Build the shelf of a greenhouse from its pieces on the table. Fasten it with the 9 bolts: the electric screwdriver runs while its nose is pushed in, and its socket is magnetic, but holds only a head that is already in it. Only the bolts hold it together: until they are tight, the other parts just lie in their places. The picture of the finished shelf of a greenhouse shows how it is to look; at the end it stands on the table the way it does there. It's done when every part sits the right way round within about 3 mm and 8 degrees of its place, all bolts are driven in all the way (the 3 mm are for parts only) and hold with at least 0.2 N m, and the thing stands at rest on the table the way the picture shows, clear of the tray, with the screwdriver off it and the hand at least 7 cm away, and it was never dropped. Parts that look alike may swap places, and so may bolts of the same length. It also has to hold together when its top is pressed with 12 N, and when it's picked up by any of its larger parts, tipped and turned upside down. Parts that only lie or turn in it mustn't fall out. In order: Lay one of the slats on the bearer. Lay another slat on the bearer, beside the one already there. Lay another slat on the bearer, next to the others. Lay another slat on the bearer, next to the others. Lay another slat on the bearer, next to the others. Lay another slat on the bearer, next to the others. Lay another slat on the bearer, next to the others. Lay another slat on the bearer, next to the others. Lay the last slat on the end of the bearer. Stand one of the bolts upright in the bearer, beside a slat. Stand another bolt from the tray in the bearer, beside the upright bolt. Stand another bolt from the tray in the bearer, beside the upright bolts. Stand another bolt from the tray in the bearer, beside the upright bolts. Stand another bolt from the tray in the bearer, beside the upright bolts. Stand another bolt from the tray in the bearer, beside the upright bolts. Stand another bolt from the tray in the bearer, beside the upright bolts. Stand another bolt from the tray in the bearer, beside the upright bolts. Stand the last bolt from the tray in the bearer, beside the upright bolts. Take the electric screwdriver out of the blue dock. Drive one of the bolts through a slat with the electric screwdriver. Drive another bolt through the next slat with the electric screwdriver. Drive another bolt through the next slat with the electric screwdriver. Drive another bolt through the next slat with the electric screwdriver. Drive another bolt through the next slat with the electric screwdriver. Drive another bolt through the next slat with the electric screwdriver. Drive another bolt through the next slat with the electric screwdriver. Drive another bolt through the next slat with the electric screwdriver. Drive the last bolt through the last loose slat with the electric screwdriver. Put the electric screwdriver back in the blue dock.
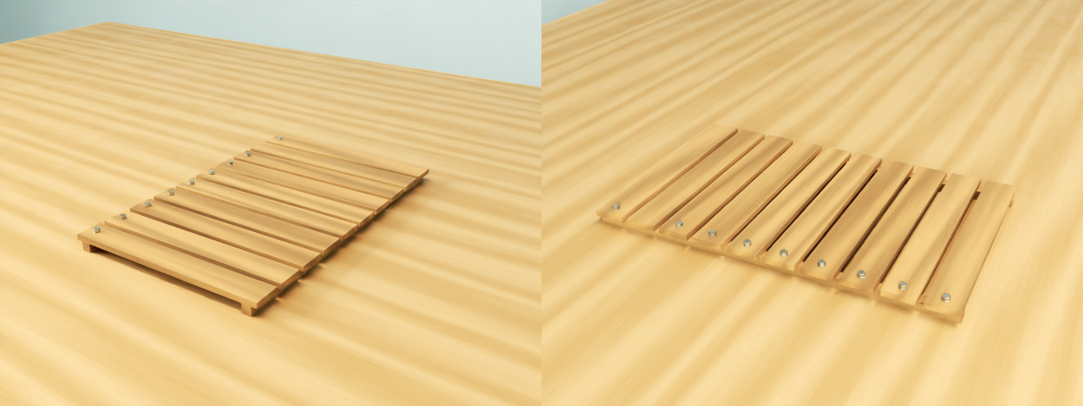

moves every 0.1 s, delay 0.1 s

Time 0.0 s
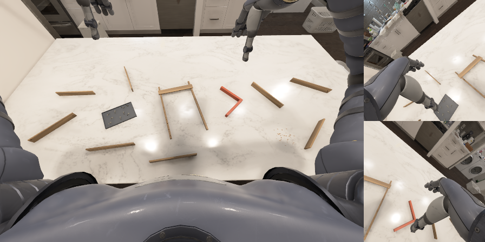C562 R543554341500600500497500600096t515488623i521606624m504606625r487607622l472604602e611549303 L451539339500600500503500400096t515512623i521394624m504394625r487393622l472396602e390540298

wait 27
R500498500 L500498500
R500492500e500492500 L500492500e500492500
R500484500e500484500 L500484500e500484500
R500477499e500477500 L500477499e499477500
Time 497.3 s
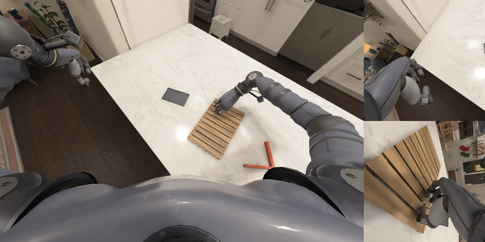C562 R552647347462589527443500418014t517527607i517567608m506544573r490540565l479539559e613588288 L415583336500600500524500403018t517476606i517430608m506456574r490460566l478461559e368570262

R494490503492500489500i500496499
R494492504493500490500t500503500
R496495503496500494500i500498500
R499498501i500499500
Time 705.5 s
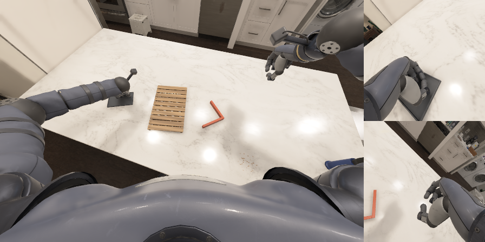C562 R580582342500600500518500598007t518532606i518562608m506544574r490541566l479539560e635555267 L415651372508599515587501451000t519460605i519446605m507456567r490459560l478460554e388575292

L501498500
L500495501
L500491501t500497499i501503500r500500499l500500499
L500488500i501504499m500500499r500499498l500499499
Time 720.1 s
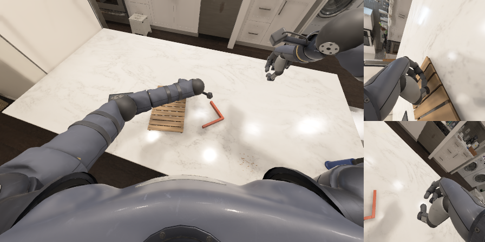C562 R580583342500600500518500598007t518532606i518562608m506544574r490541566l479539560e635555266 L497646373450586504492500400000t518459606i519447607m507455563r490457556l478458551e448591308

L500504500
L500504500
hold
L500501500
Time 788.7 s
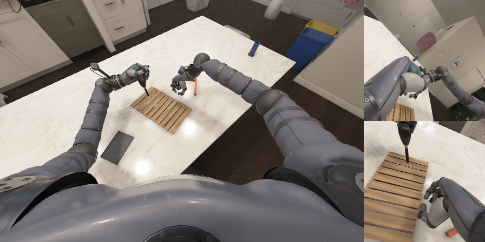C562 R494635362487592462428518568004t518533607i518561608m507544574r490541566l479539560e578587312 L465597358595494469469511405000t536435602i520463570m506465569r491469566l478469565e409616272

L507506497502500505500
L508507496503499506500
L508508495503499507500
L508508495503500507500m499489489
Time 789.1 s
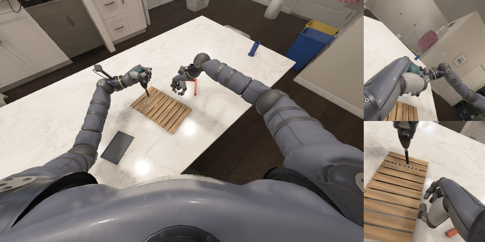C562 R494635362487592462428518568004t518533607i518561608m506544574r490541566l479539560e578587311 L468600357595501469469512406000t536435602i520463570m506465569r491469566l478469565e409616271

L509508495503500507500
L509508495502500506500
L508508495502500506500
L505505497
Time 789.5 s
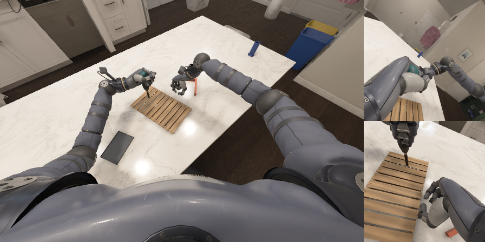C562 R494635362487592462428518568004t518533607i518561608m506544574r490541566l479539560e577587312 L472605355595511469468512406000t536435602i520463570m505465569r491469566l478469565e408617269

hold
hold
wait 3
L500502500r499491483
L500504499
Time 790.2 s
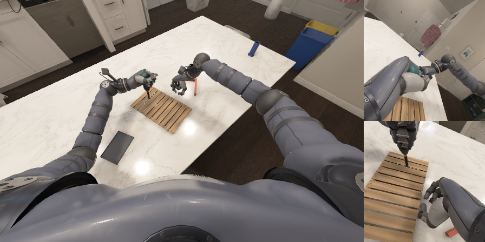C562 R494635362487592462428518568004t518533607i518561608m507544574r490541566l479539560e578587312 L473605355594512469468512406000t536435602i520463570m505465569r491469566l478469565e408617269

L501504499m500490488
L502503499
L502505500
L501507500
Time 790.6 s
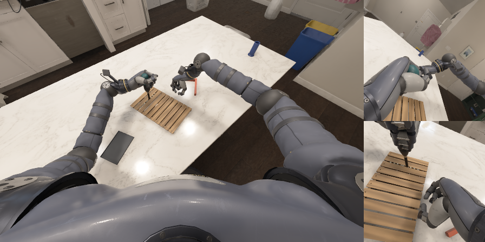C562 R494635362487592462428518568004t518533607i518561608m507544574r490541566l479539560e577587312 L473607355594512469468513406000t536435602i520463570m506465569r491469566l478469565e409617269

L500508500500500500500
L500508500500500500500
L502508499501500502500
L501507499500500501500
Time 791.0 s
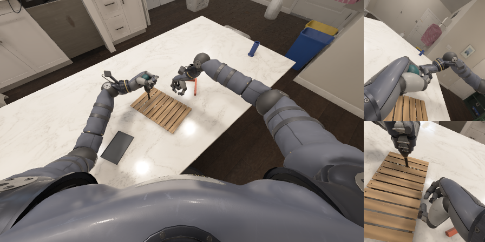C562 R494635363487592463428518568004t518533607i518561608m506544574r490541566l479539560e577587312 L473608355594514470468513406000t536435602i520463570m506465569r491469566l478469565e409617269

L497503502498500497500
L492498506495500493500
L489495508493500490500
L487494509493500490500r500491484
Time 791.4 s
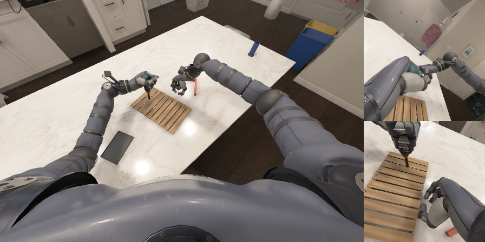C562 R494635363487592462428518568004t518533607i518561608m507544574r490541566l479539560e577587312 L472607356595511470468512406000t536435602i520463570m506465569r491469566l478469565e410617270

L486493508493500490500
L488491506494500492500
L493489503
L497488501499500498500
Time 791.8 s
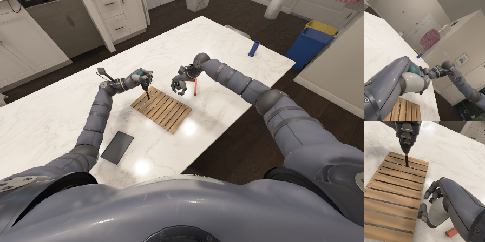C562 R494635362487592462428518568004t518533607i518561608m507544574r490541566l479539560e577587312 L467604358595498469470508405000t536435602i520463570m506465569r491469566l478469565e410617271

L499490500
L498492496e494498498
L495492490500500500500i501491486
L492493481m499489489
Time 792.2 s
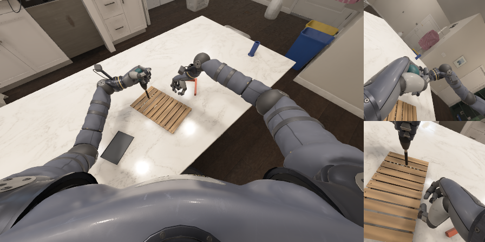C562 R494635362487592462428518568004t518533607i518561608m506544574r490541566l479539560e577587312 L466600358595496469470508405000t536435602i520463570m506465569r491469566l478469565e409616271

L487495472
L485496466
L484497465
L487498469r499491484
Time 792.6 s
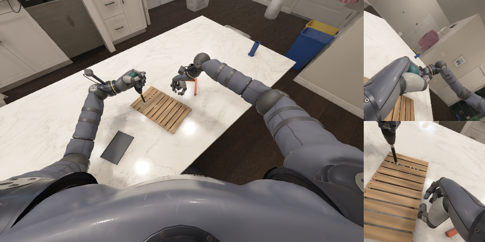C562 R494635362487592462428518568004t518533607i518561608m507544574r490541566l479539560e578587312 L461598348595496470470507405000t536435602i520463570m505465569r491469566l478469565e403617261

L491501478
L496502488
L499502496
R500500500 L500501499
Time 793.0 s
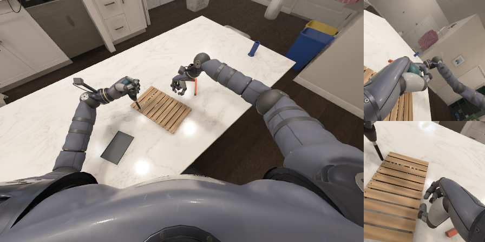C562 R494635362487592462428518568004t518533607i518561608m506544574r490541566l479539560e578587312 L457598338595495470470507405000t536435602i520463570m505465569r491469566l478469565e400618251

hold
hold
hold
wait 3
Lm500490488
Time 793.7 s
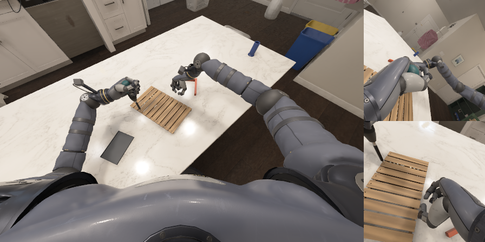C562 R494635362487592462428518568004t518533607i518561608m506544574r490541566l479539560e577587312 L457599338595495469470508405000t536435602i520463570m506465569r491469566l478469565e400618251

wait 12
L500501500
L499504500
L499504500
hold
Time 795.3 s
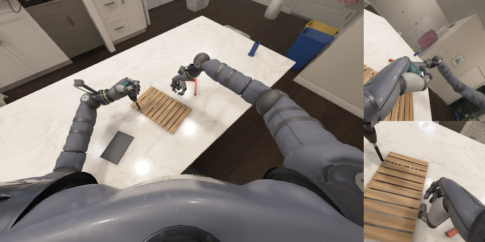C562 R494635362487592462428518568004t518533607i518561608m507544574r490541566l479539560e577587312 L457600338595495469470508405000t536435602i520463570m506465569r491469566l478469565e400618251

hold
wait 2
L500500500
L500502500
L500504500
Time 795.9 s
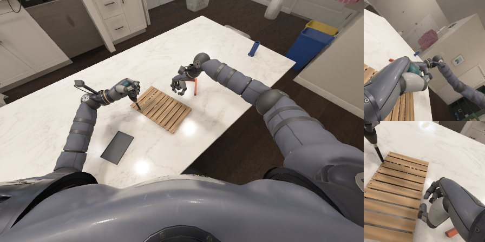C562 R494635362487592462428518568004t518533607i518561608m507544574r490541566l479539560e577587312 L457600338595495469470508405000t536435602i520463570m506465569r491469566l478469565e400618251

L500504500
L500503500
L500502500
L500503499
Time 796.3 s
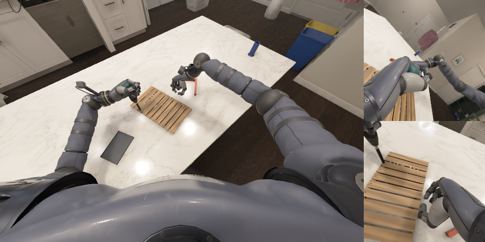C562 R494635362487592462428518568004t518533607i518561608m506544574r490541566l479539560e577587312 L457602338595495469470508405000t536435602i520463570m506465569r491469566l478470565e401619251

L501503499
L501503499l499490479
L502504500i500491485
L501505500m499489489
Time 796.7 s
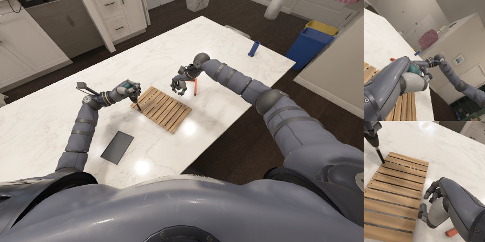C562 R494635363487592462428518568004t518533607i518561608m506544574r490541566l479539560e577587312 L457603338595496469470508405000t536435602i520463570m506465569r491469566l478470565e401619251

L501504500
L501504500
L501504500
L501504500
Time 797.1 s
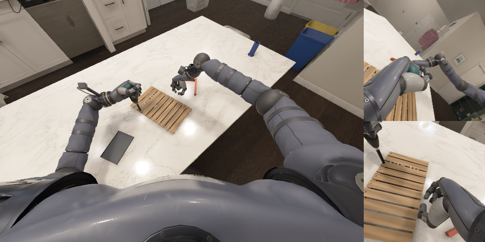C562 R494635363487592462428518568004t518533607i518561608m506544574r490541566l479539560e577587312 L457603338595497469470508405000t536435602i519463570m505465569r491469566l478470565e401619251

L501505500i501491485
Ll500490479
hold
L500504500
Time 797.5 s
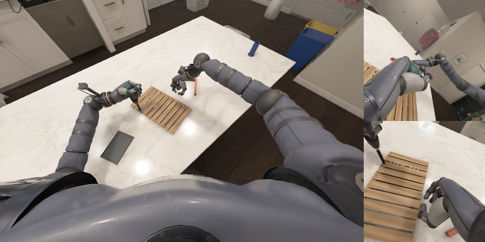C562 R494635363487592462428518568004t518533607i518561608m507544574r490541566l479539560e577587312 L458604338595498469470508405000t536435602i520463570m505465569r491469566l478470565e401619251

hold
L500505500
hold
hold
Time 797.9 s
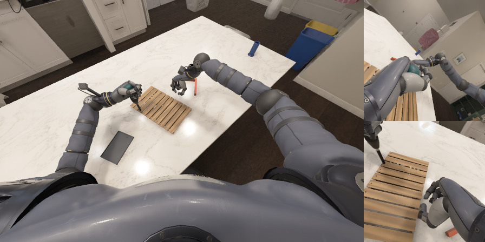C562 R494635363487592462428518568004t518533607i518561608m507544574r490541566l479539560e577587312 L458604338595498469470508405000t536435602i520463570m505465569r491469566l478470565e401619251

L500505501
Lm500490488
hold
hold
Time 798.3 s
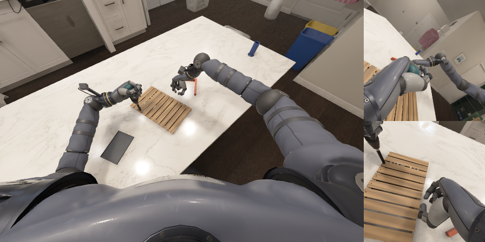C562 R494635363487592463428518568004t518533607i518561608m506544574r490541566l479539560e577587312 L458604338595498469470508405000t536435602i520463570m505465569r491469566l478470565e401619251

hold
L499505500
hold
Li501491486
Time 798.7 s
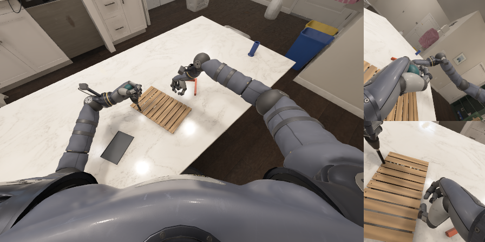C562 R494635363487592462428518568004t518533607i518561608m507544574r490541566l479539560e577587312 L458605338595498469470508405000t536435602i520463570m506465569r491469566l478470565e401619251

L500505501
hold
hold
hold
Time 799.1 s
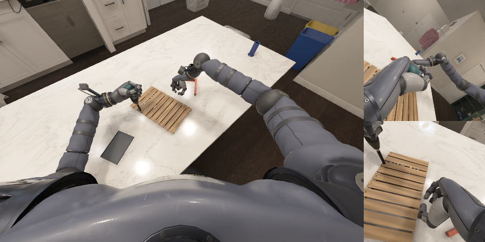C562 R494635363487592462428518568004t518533607i518561608m506544574r490541566l479539560e577587312 L458605338595498469470508405000t536435602i520463570m506465569r491469566l478470565e401619251

hold
hold
hold
hold
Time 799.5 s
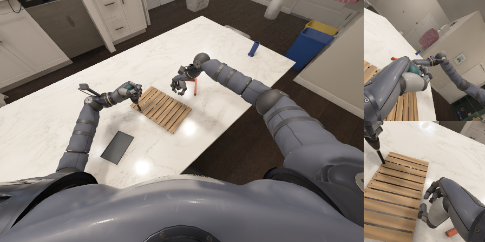C562 R494635363487592462428518568004t518533607i518561608m506544574r490541566l479539560e577587312 L458605338595498469470508405000t536435602i520463570m506465569r491469566l478470565e401619251

L500505500
hold
hold
Li502491486
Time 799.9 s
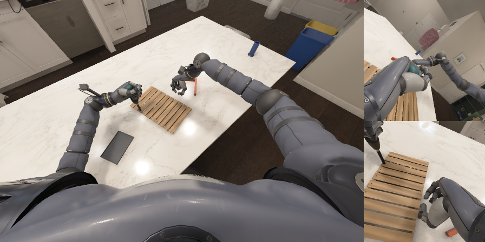C562 R494635363487592462428518568004t518533607i518561608m506544574r490541566l479539560e577587312 L458605338595498469470508405000t536435602i520463570m506465569r491469566l478470565e401619251

hold
hold
hold
L500504500499501498500
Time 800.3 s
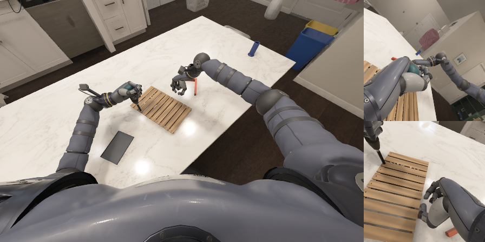C562 R494635363487592462428518568004t518533607i518561608m507544574r490541566l479539560e577587312 L458605338595498470470508405000t536435602i520463570m506465569r491469566l478471564e401619251

Lr499491483
L500505501i501491485
hold
hold
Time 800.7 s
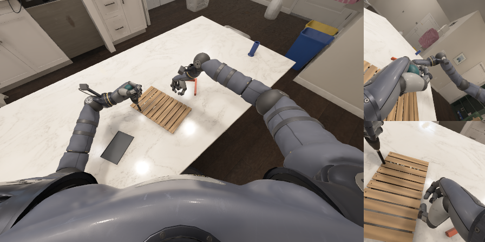C562 R494635363487592463428518568004t518533607i518561608m507544574r490541566l479539560e577587312 L458605338595498469470508405000t536435602i520463570m506465569r491469566l478471564e401619251

hold
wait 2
Li500491485
hold
Lm499489489l500489480e511507499
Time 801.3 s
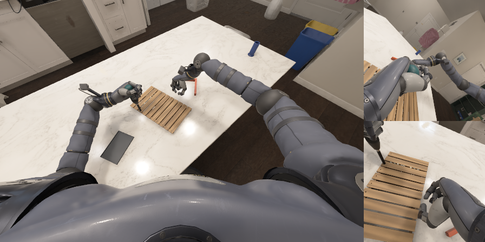C562 R494635363487592463428518568004t518533607i518561608m507544574r490541566l479539560e577587312 L458605338595498469470508405000t536435602i520463570m506465569r491469566l478471564e401619251

hold
L500505500
hold
hold
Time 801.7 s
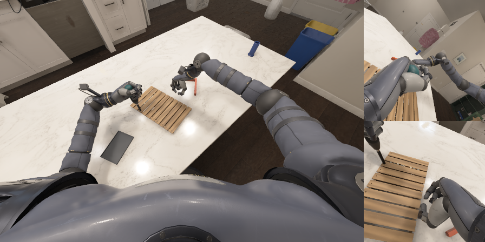C562 R494635363487592462428518568004t518533607i518561608m506544574r490541566l479539560e577587312 L458605338595498469470508405000t536435602i520463570m505465569r491469566l479471564e403620251

Li501491485
Lm499490488
hold
hold
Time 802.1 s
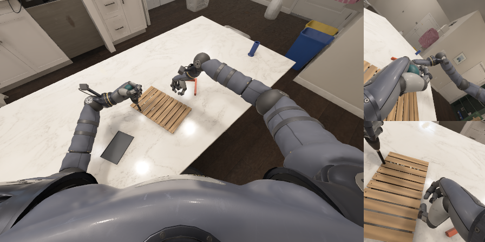C562 R494635363487592463428518568004t518533607i518561608m506544574r490541566l479539560e577587312 L458605338595498469469508405000t536435602i520463570m505465569r491469566l479471564e403620251

hold
hold
hold
Lm500490488
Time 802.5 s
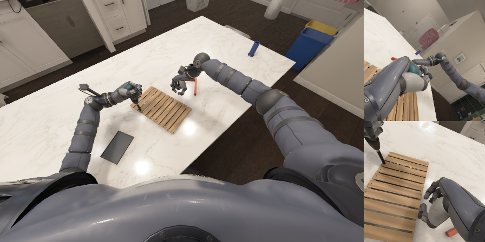C562 R494635363487592463428518568004t518533607i518561608m507544574r490541566l479539560e577587312 L458605338595498469469508405000t536435602i520463570m505465569r491469566l479471564e403620251

hold
hold
Ll500489481
hold
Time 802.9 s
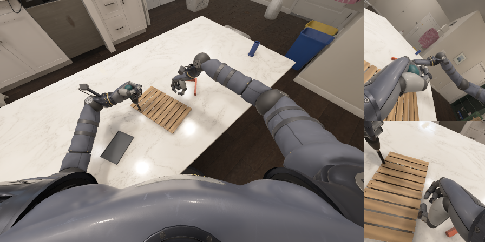C562 R494635363487592462428518568004t518533607i518561608m507544574r490541566l479539560e577587312 L458605338595498469469508405000t536435602i520463570m506465569r491469566l479471564e403620251

hold
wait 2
L500505502498500498500
L503505507495500500500
L506505512492500503500
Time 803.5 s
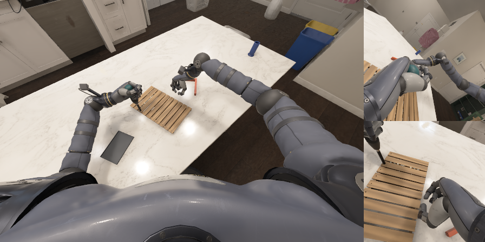C562 R494635363487592462428518568004t518533607i518561608m507544574r490541566l479539560e577587312 L458605338595498469469508405000t536435602i520463570m506465569r491469566l479471564e403620251

L510505518488500506500
L513506522486500508500
L513509524484500509500
L513511523485500509500
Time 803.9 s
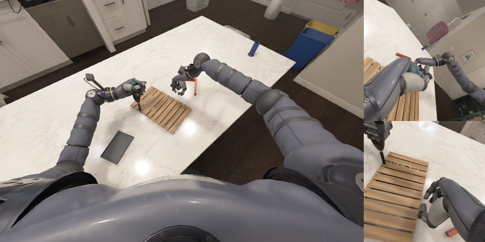C562 R494635363487592462428518568004t518533607i518561608m507544574r490541566l479539560e577587312 L462606345595503469470490405000t536435602i520463570m506465569r491469566l479471564e400617258

L511512520487500508500
L509511516490500507500
L505507509494500504500m499490488
L500502503l499489481
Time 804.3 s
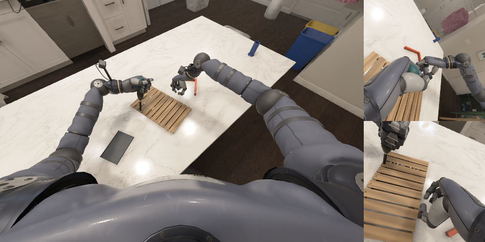C562 R494635362487592462428518568004t518533607i518561608m507544574r490541566l479539560e577587312 L467610353594509468473467410000t536435602i520463570m506465569r491469566l479471564e399611269

L498500500
L498498500
L498497500t499495497
L499496500
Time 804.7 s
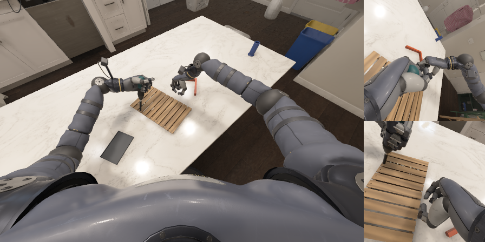C562 R494635362487592462428518568004t518533607i518561608m507544574r490541566l479539560e577587312 L467610353594509468473466410000t536435602i520463570m505465569r491469566l478471564e399611269

L500494501501500500500
L500493502501500500500
L500491505503500497500
L500490510504499494500m500490488l500489481
